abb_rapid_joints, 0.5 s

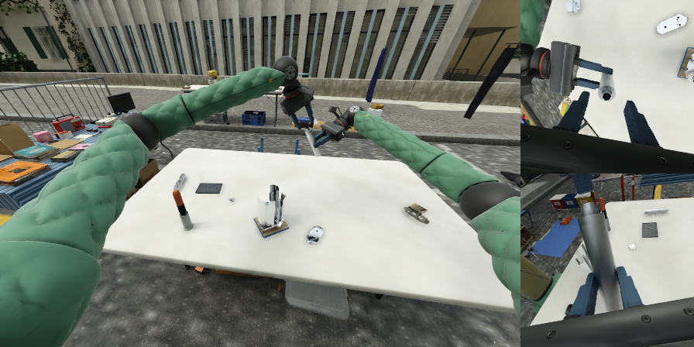R joints 79 34 -68 69 -46 90 -77, 905 -128 360, -36 78 -50, 91 42 0, 29. L joints 94 25 -75 88 -87 76 -90, 877 -70 463, 22 -45 -86, -38 78 -50, 51. Torso joints 673. Base. Camera 155 11 690, 82 12 -56, 14 -99 0
T_ROB_R: MoveAbsJ [79.1,34.3,-67.9,69.4,-45.6,89.6,-77.1], vmax, fine, tool0;
T_ROB_R: g_MoveTo 29.0;
T_ROB_L: MoveAbsJ [94.1,25.1,-75.1,88.4,-87.2,76.2,-89.9], vmax, fine, tool0;
T_ROB_L: g_MoveTo 51.4;
Set_torso [672.8];
Set_base [0.0,0.0,0.0];

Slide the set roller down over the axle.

T_ROB_R: MoveAbsJ [79.1,34.3,-67.8,69.6,-45.6,89.5,-77.0], vmax, fine, tool0;
T_ROB_R: g_MoveTo 0.0;
T_ROB_L: MoveAbsJ [92.2,23.7,-76.3,87.6,-89.2,74.1,-89.8], vmax, fine, tool0;
